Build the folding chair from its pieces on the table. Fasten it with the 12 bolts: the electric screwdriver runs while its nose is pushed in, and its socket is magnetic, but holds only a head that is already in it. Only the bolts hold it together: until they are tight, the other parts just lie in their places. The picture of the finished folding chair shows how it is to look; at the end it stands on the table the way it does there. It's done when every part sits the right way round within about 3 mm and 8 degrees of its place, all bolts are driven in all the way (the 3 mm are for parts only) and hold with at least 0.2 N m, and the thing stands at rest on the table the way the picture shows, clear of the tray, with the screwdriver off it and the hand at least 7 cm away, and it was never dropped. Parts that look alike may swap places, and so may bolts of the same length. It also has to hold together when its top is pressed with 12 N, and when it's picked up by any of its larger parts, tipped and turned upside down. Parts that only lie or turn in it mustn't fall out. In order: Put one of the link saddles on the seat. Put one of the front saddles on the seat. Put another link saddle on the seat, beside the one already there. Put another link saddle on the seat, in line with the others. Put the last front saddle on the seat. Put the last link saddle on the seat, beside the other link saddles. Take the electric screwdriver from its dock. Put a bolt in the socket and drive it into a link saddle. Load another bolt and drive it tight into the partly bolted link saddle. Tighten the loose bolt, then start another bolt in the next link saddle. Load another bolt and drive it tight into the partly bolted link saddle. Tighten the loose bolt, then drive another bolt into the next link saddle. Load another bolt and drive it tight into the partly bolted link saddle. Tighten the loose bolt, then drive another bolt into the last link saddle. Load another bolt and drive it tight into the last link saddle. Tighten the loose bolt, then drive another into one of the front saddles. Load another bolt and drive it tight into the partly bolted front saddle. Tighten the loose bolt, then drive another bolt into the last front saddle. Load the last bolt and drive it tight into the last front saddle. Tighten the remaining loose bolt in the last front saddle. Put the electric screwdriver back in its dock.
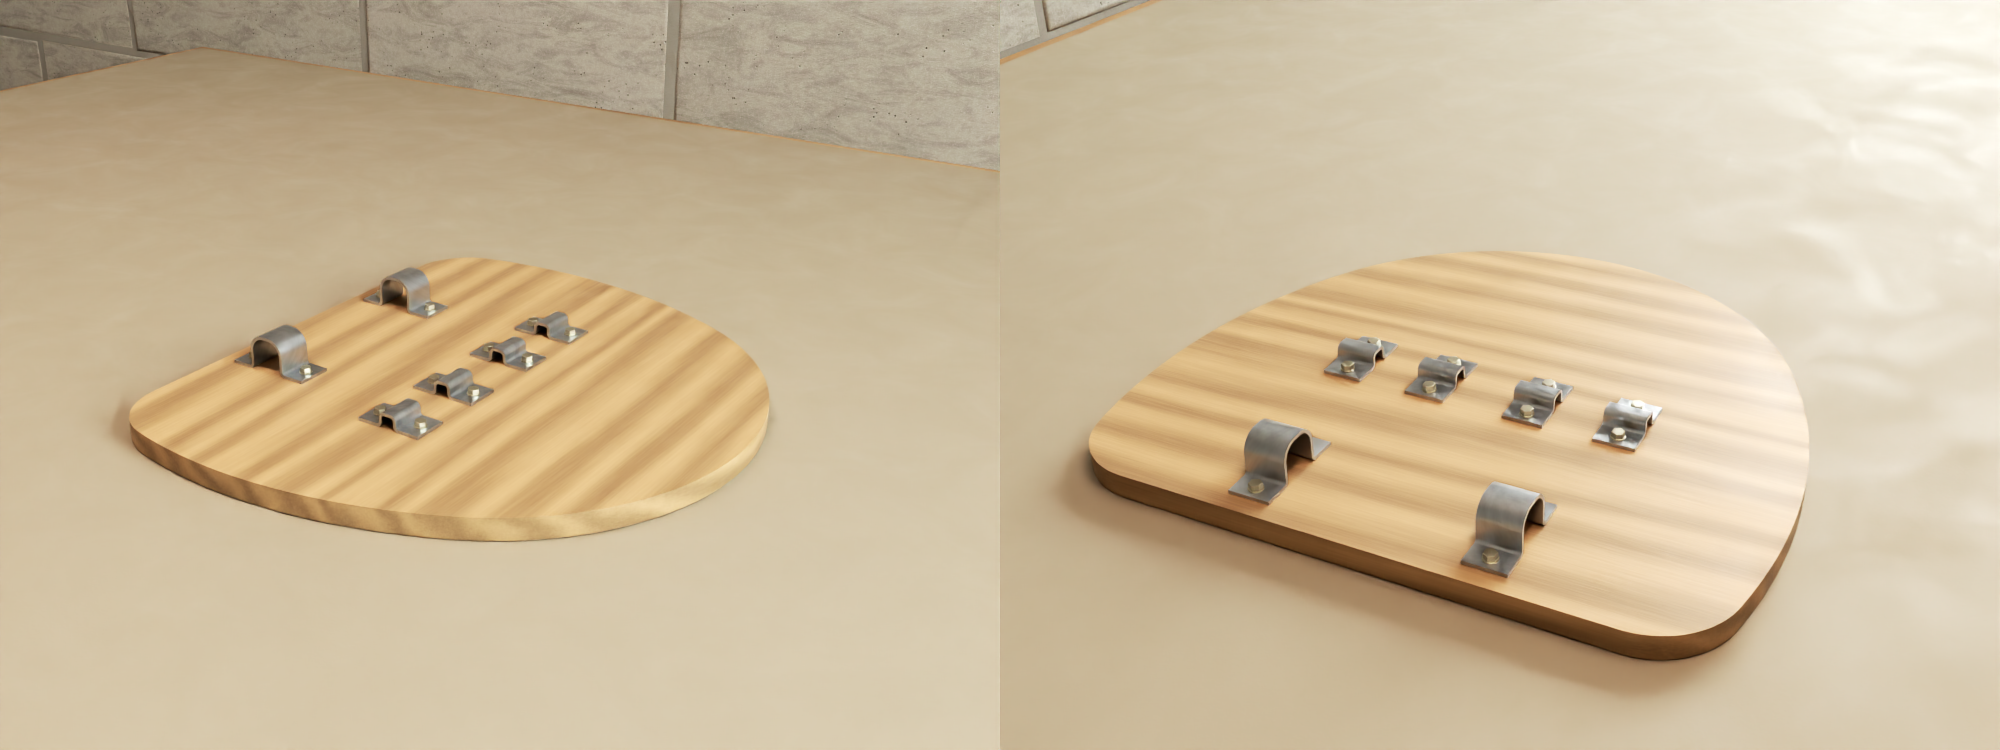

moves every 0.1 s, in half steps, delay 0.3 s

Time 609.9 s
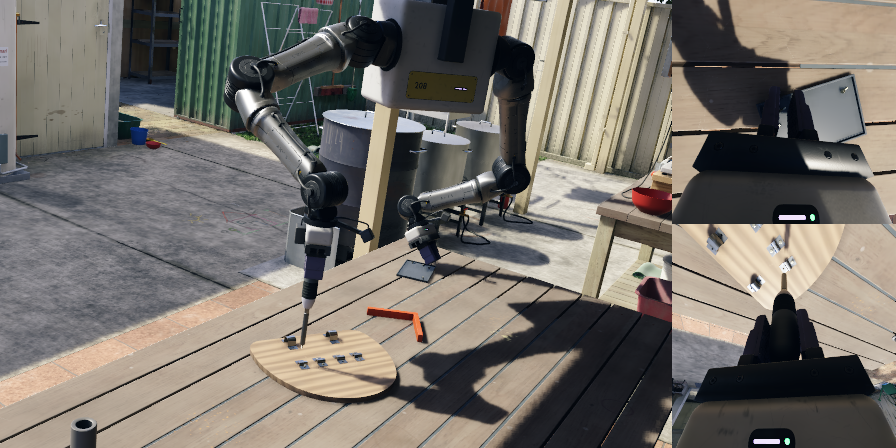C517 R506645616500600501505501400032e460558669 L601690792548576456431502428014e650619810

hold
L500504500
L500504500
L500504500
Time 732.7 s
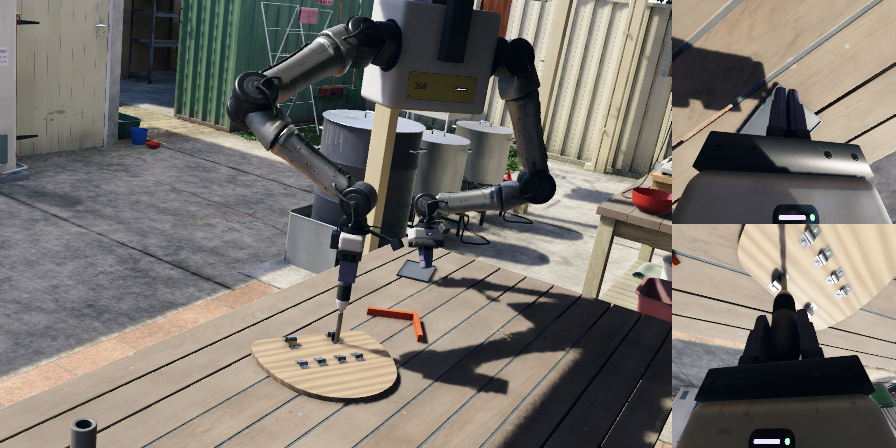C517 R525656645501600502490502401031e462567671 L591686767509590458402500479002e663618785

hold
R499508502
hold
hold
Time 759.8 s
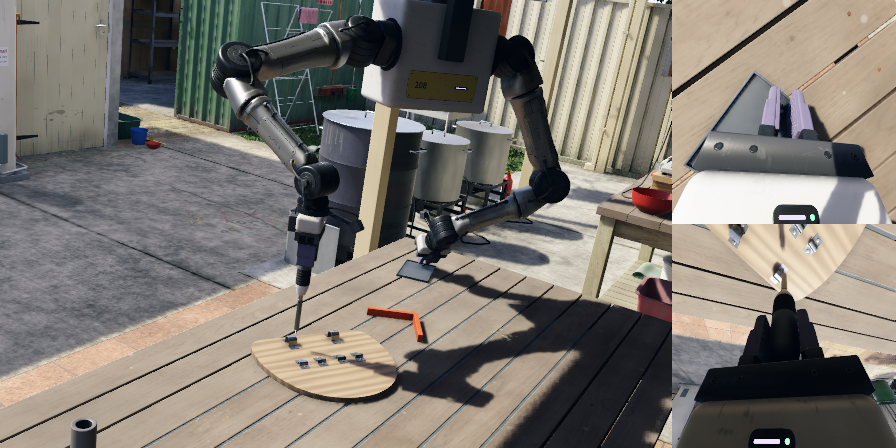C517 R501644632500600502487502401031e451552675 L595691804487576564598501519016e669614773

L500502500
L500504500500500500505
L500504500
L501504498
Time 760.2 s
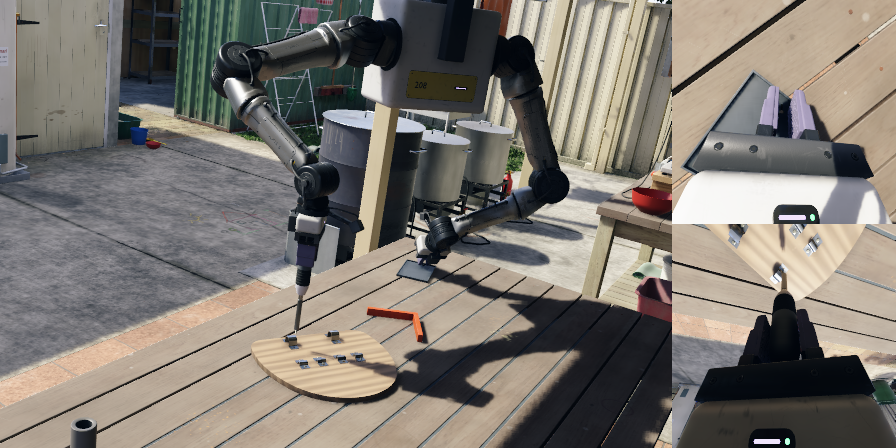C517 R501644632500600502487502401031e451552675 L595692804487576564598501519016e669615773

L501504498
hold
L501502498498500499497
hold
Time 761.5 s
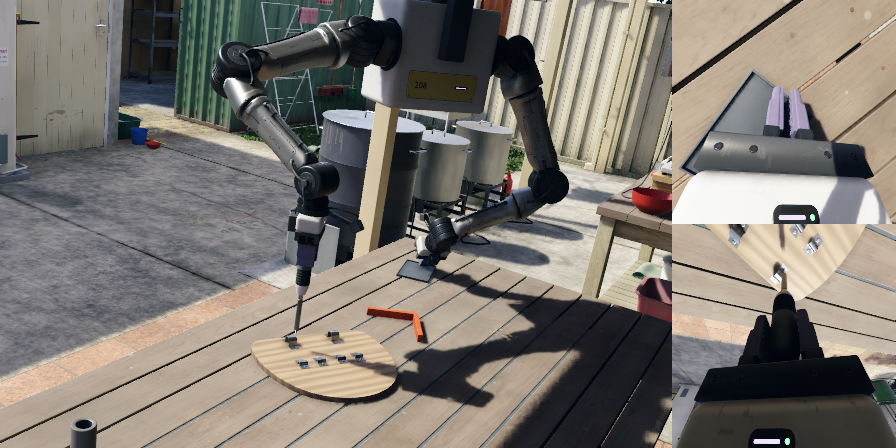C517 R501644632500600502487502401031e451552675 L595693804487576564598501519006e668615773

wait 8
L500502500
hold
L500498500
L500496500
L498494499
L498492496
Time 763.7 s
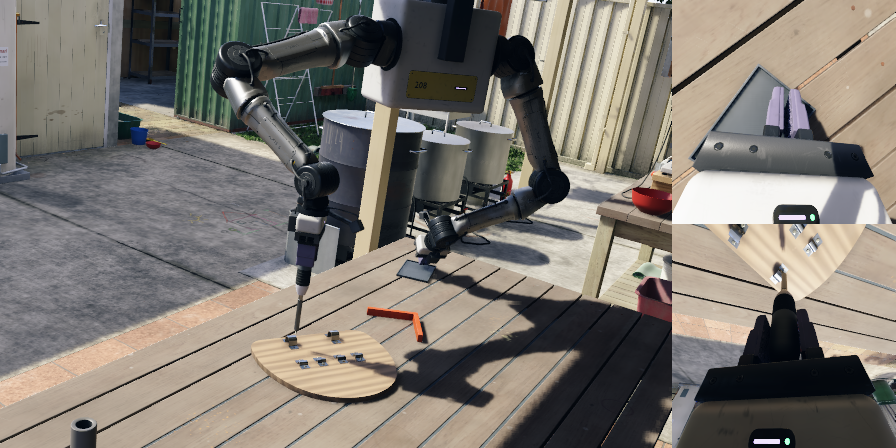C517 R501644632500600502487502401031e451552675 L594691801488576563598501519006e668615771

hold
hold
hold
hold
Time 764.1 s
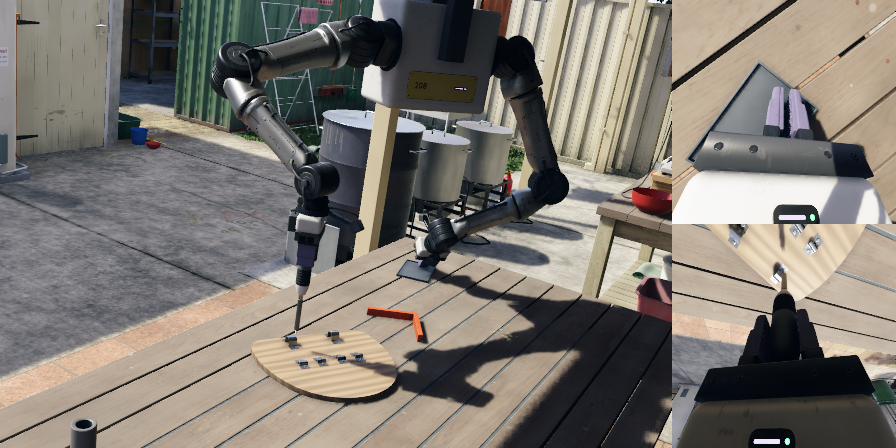C517 R501644632500600502487502401031e451552676 L594693801487576564598501519006e668615771

hold
hold
hold
hold
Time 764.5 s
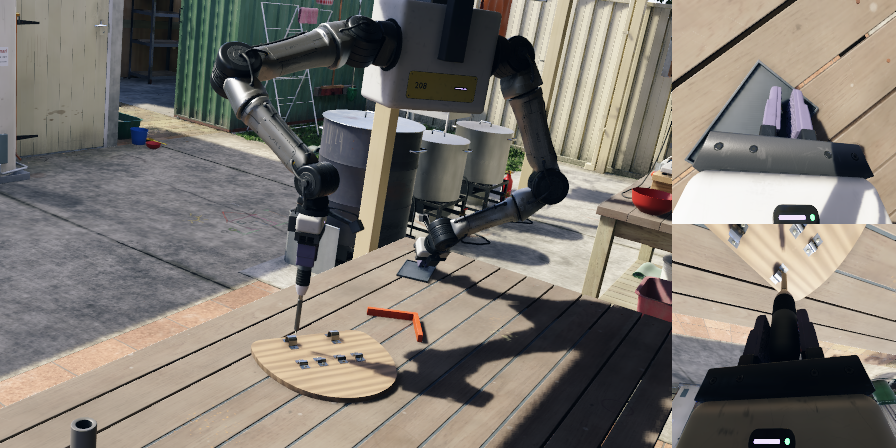C517 R501644632500600502487502401031e451552676 L594693801487576564598501519011e668615771

hold
L500500500
L500492500
L500484500
L502484501496500499500
L500488503491500498511
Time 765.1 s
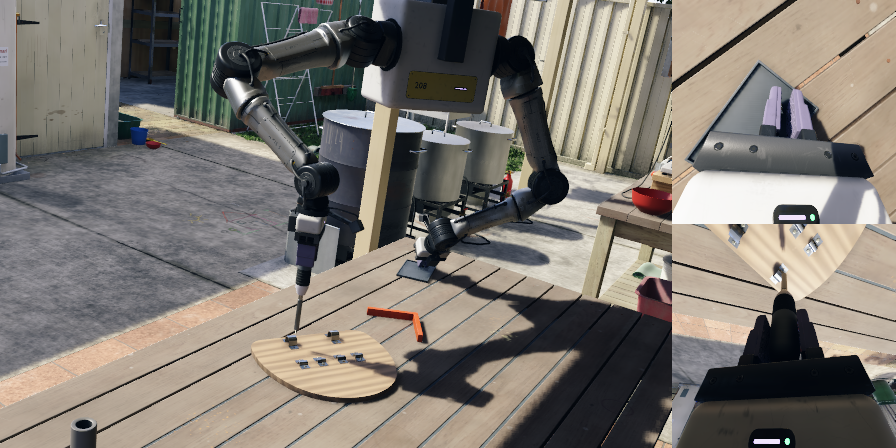C517 R501644632500600502487502401031e451552676 L594692801487576564598501519011e668615771

L498488506481500495500
L496488509469500494500
L497490510469500494500
L498496509476500495500
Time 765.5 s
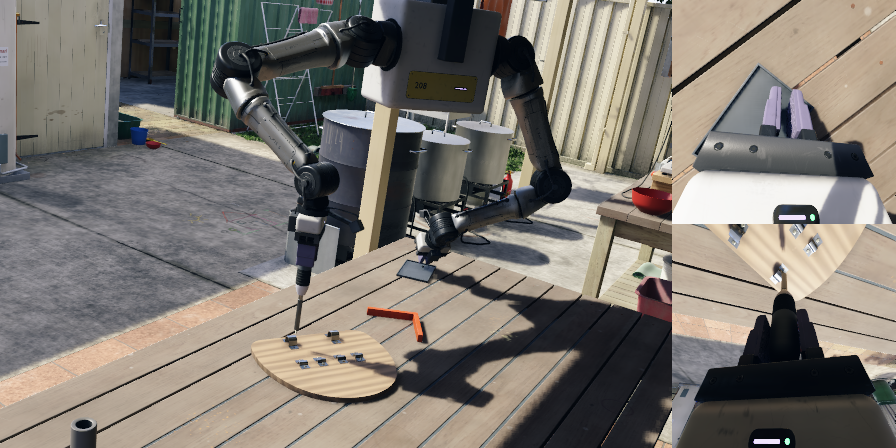C517 R501644632500600502487502401031e451552676 L594689801489581558598500518014e670614772

L498498503487500497500
L498500499
hold
hold
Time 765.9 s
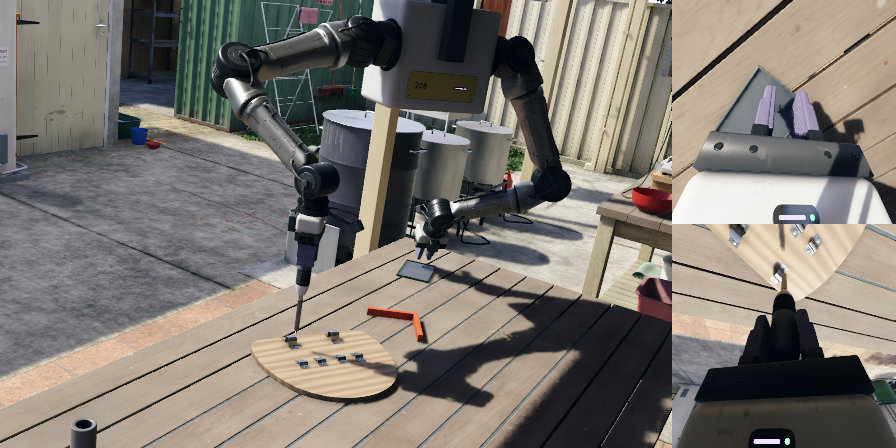C517 R501644632500600502487502401031e451552676 L593688803492590543598500518022e671614777

hold
hold
hold
hold
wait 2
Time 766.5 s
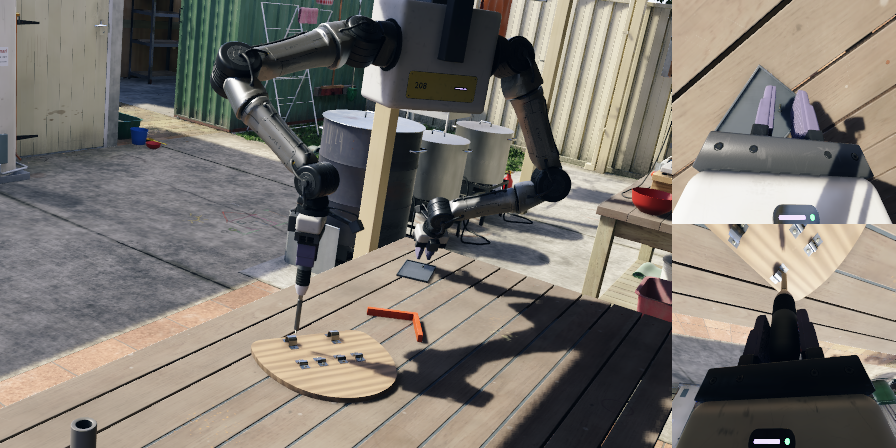C517 R501644632500600502487502401031e451552676 L593688803492590543598501518022e671614777

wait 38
R500500500 L500500500498500499494
R500506500
R500512500 L500502500
R500520500 L500506500
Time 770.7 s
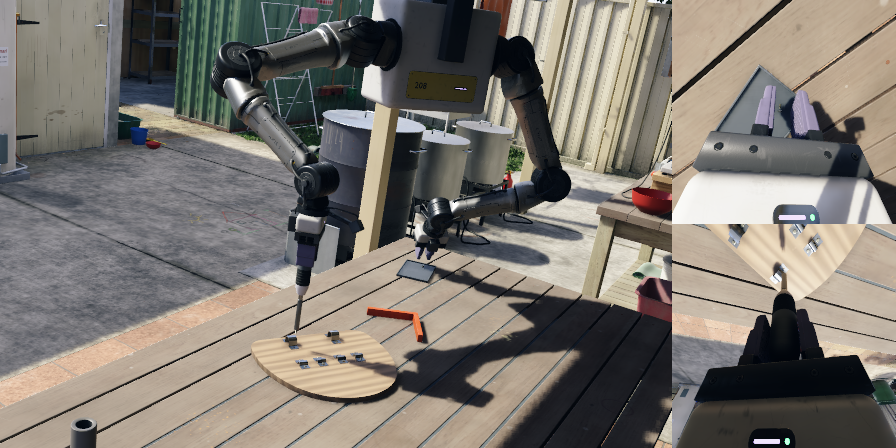C517 R501644632500600502487502401031e451552676 L593688803492590542598500518022e671614777

R500524500 L498508499e496502492
R500524500 L499508502502500501494
R500518500 L500510500
R500512500 L500512500
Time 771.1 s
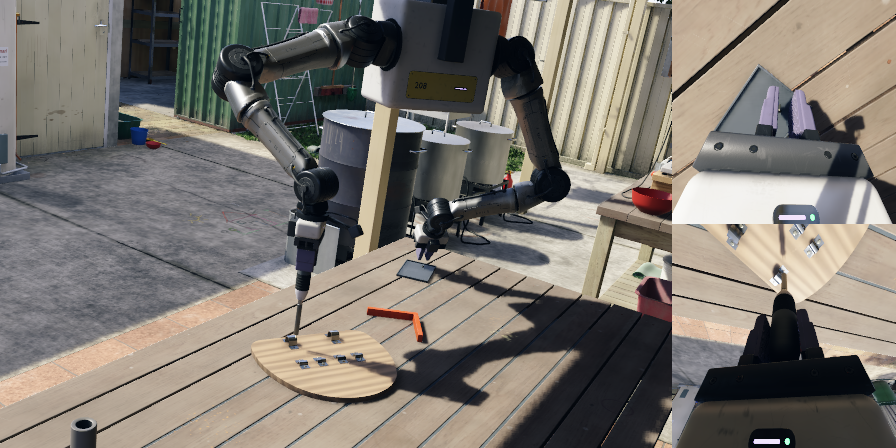C517 R502649632501600502487502401031e453554675 L593689803492590542598500518016e671614777

R500506500 L500512500
R498502499 L498510499
L500510497
R500502500 L500508500500500500503
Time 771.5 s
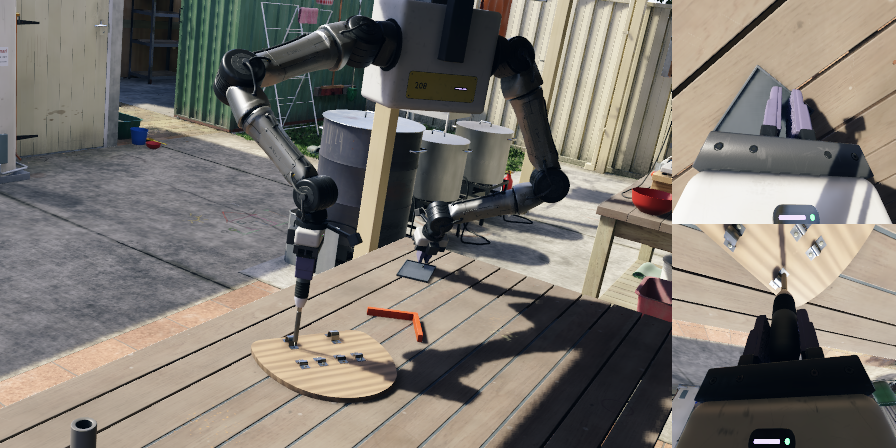C517 R502652632500600502487502401031e454556674 L594691804492590543598500518010e670615777

L499504502
R500502500 L499504502
L498504499500500500496
R498500499 L500504497
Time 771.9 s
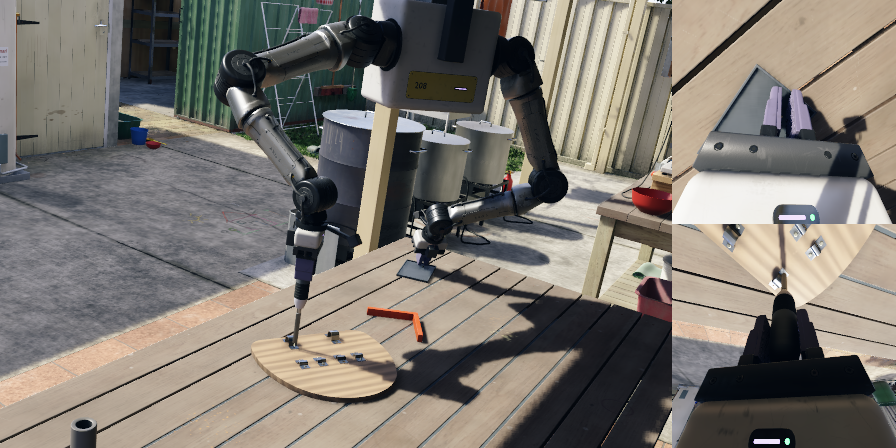C517 R502652632500600502487502401031e454556674 L593693804492590543598500518013e669615777

R498500499
R500502500 L501502498500500500504
R502502501 L500502500
R502500501
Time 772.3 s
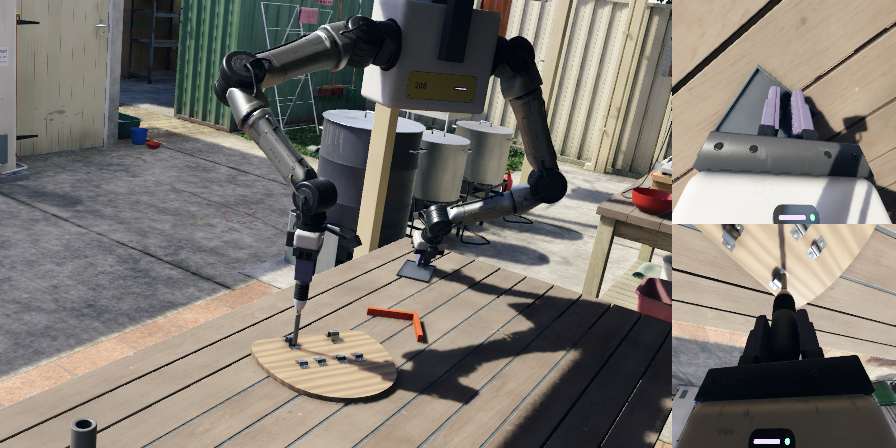C517 R501653632500600502487502401031e454557674 L593694803492590543598500518013e669615777

R500498503 L498502499
L498502499500500500497
hold
L500502500
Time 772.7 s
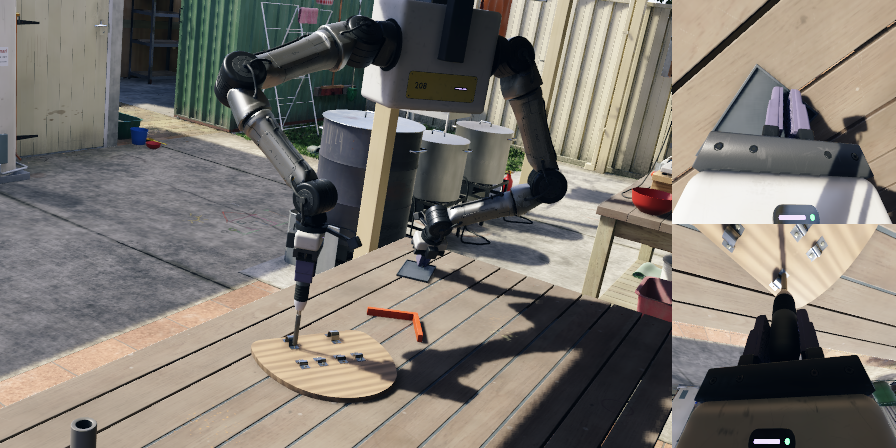C517 R502653632500600502487502401031e454557674 L593694803492590543598500518007e669615777

R500498497
L500502500500500500497
hold
hold
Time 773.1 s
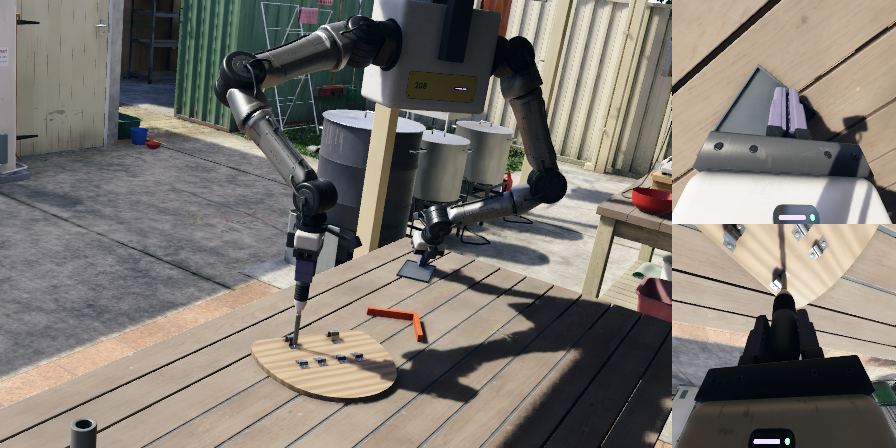C517 R502654632500600502487502401031e454557674 L593694803492590543598501518002e669615777

L500502500500500500504
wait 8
R499498502
hold
hold
hold
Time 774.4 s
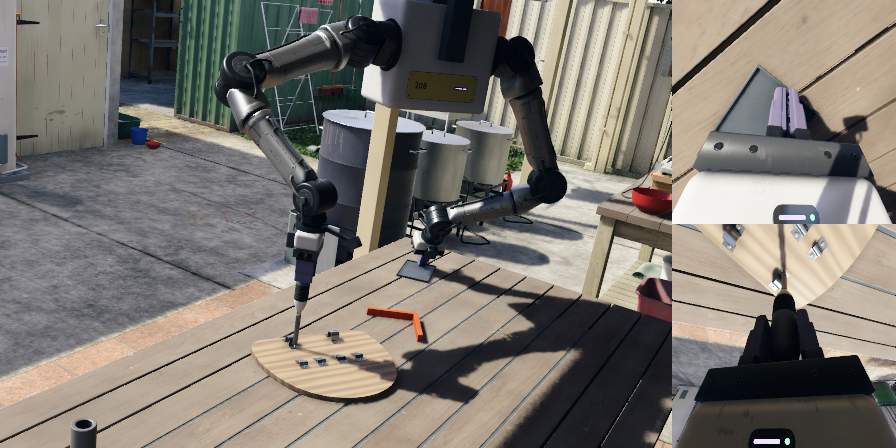C517 R502653632500600502487502401031e454557674 L593694803492590542598501518002e669615777

hold
hold
hold
hold
R500498500
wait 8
R500500500
R500502500 L500498500
R498504499 L500490500
R498506499 L500482500
R500506500 L500476500
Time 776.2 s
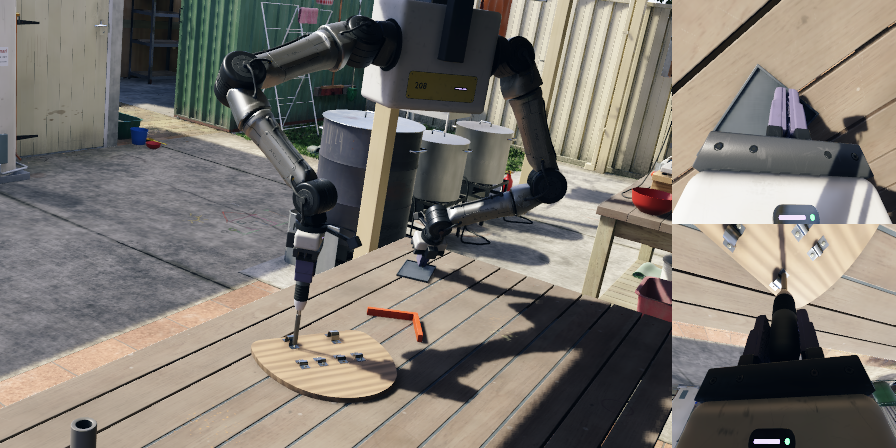C517 R502654633500600502487502401031e454557674 L593694803492590542598501518002e669615777

R500508500 L500472500
L502474501
L502482501
R500506503 L500490503e504498495
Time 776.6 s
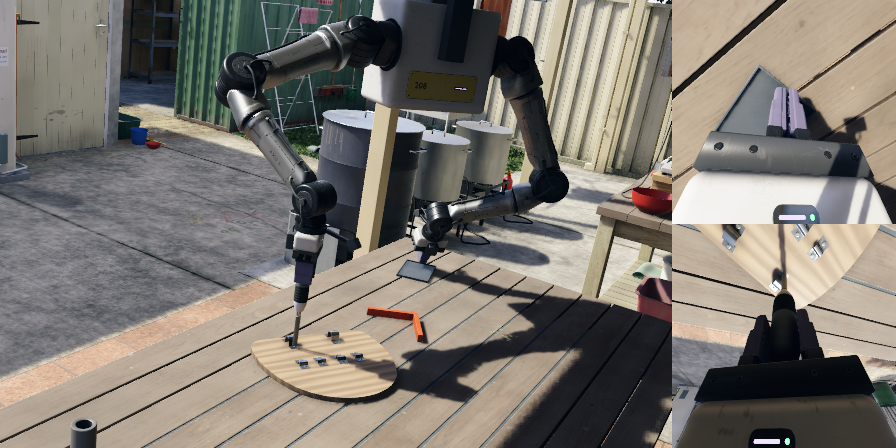C517 R502655632501600502487502401031e454558674 L593690803492590542598501518002e671614777

hold
L500498500
hold
hold
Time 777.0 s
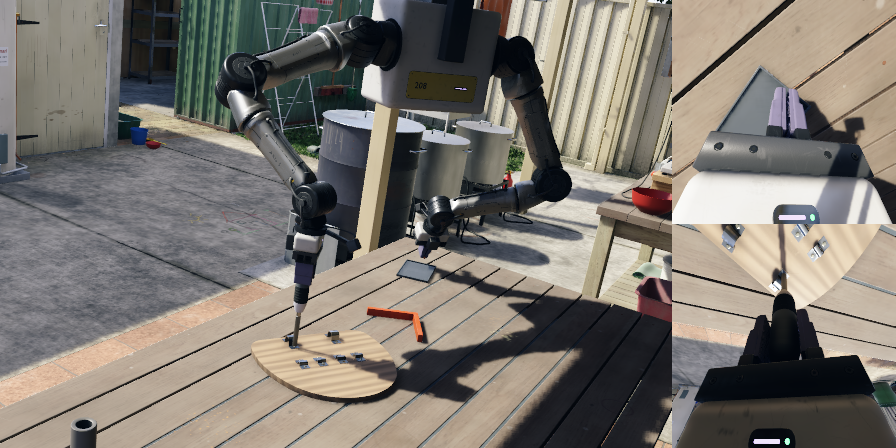C517 R502655632500600502487502401031e455558674 L593686804492590542598501518002e672614777

hold
hold
hold
hold
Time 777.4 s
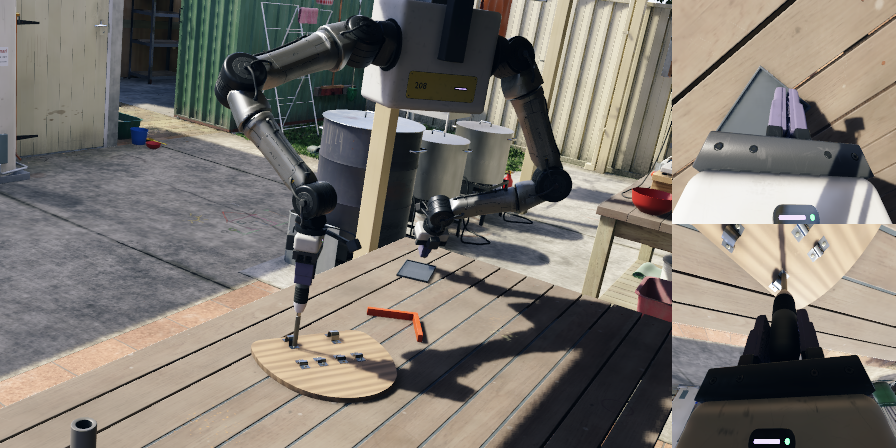C517 R502655632500600502487502401031e455558674 L593686803492590543598501518002e672614777

hold
R502488501
R502456501
R501440498
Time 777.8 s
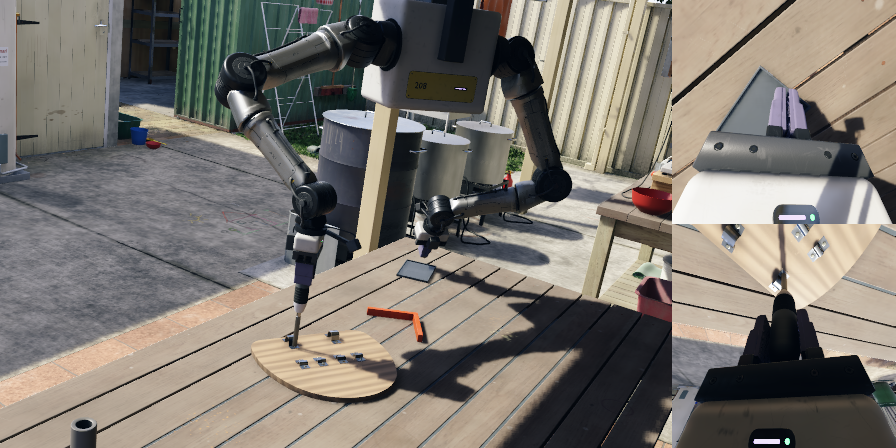C517 R502655632500600502487502401031e455558674 L593686803492590542598501518002e672614777

R498448496
R500472500
R502490501
hold
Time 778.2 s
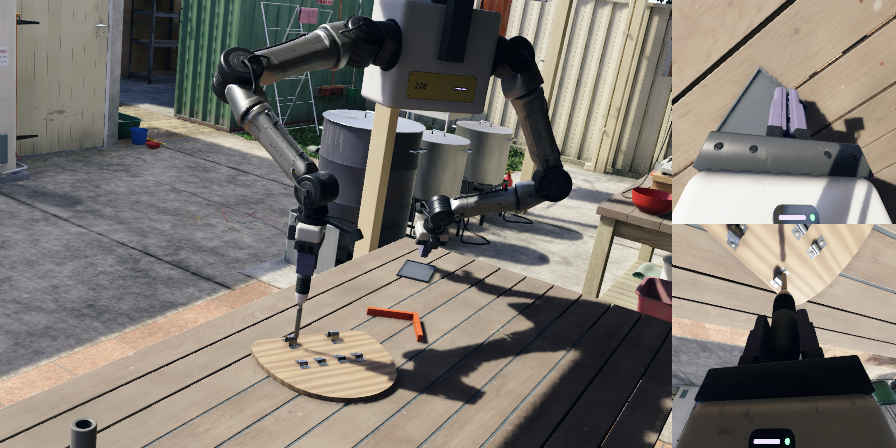C517 R502646632500600502487502401031e451553676 L593686804492590543598501518002e672614777

hold
hold
hold
hold
hold
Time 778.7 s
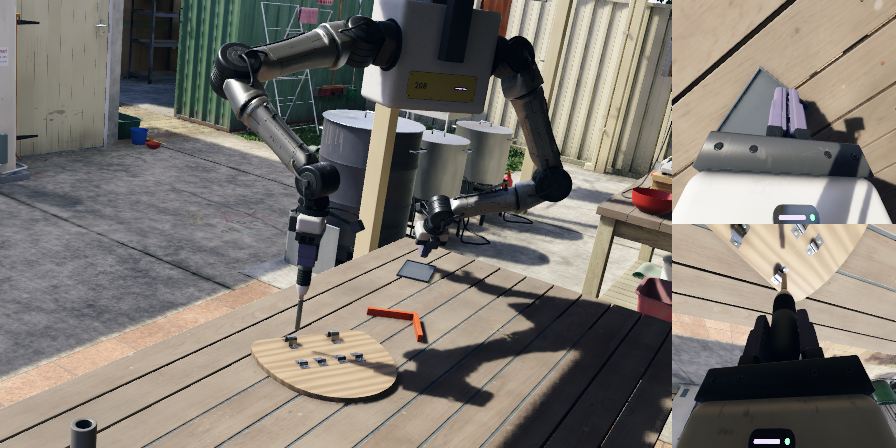C517 R502644633500600502487502401031e451553676 L593686804492590543598501518002e672614777

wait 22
R508496503 L500498490498504503500
R517492511500502500500 L503494477498510509500
R537488521500506500500 L507488455497518518500
R554484531500508500500 L509484432495528526500
R571482542500510500500e518506483 L512484411490538536500e527468422
R581480549500512500500 L512484399487544540500
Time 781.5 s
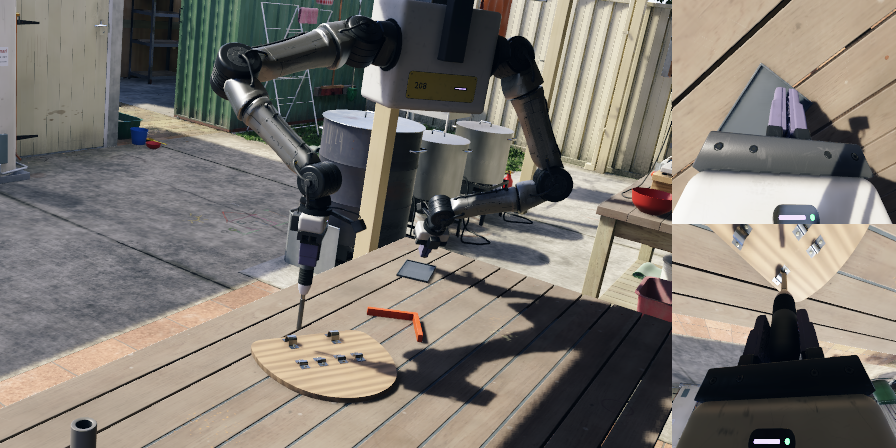C517 R504644634500600502486502401031e452553675 L594685800490590542599505513002e674612773

R585480553500512500500 L514488390486546542500
R589478555500512500500 L514492390486546542500e520462437
R589478555501512498500 L514494390483546542500
R590480554501512498500 L514490393480546543500
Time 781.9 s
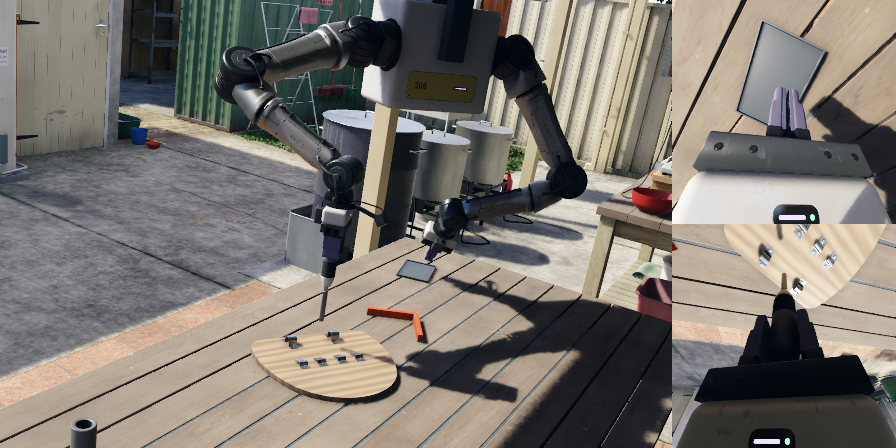C517 R520640644500600501478501402031e456556671 L597682781478589540594531484002e679604756

R590482554500512500500 L515488391476546542500
R591482552500512500500e566532467 L518488391474546541500
R591482552500512500500 L517488392474544541500
R591480552500512500500 L514486393471544541500
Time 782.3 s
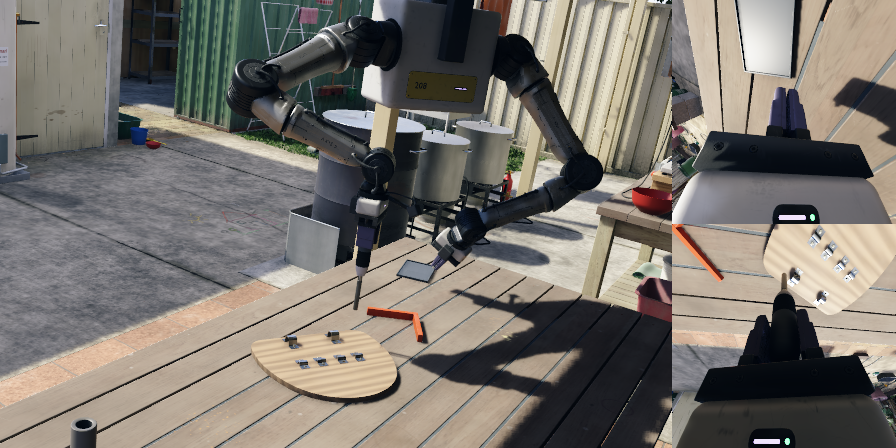C517 R539636656501600501469501405031e467563666 L601681757464585539569552450002e682596743

R590480556501512498500 L514486393470542540500
R590480556501512498500 L514486393468542538500
R587480557500512500500e593530481 L514484390465542539500
R586478556500512500500 L514484387462540539500
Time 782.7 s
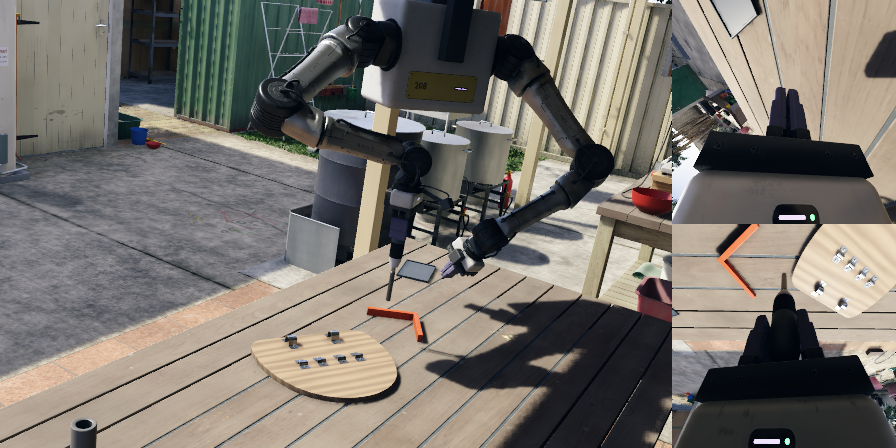C517 R558632667501600501461501408031e483570659 L604679733451579536531555422002e683590736

R587478554500512500500 L514486390461538538500
R588482552501512498500 L513488394461538538500e469514484
R590482554501512498500 L514486403462536534500
R590480554500514500500 L514486413464530530500
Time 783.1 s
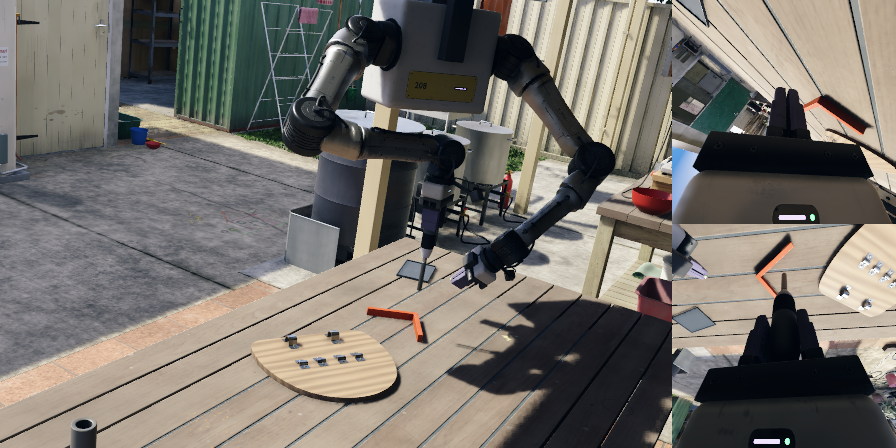C517 R577628679501600501453501412031e504577656 L607677708439572533492536407002e680591734

R582480550500512500500 L513490434473522522500
R570484543500510500500 L507494455481516515500
R550486530500508500500 L499496474488508509500
R534490521e541498506
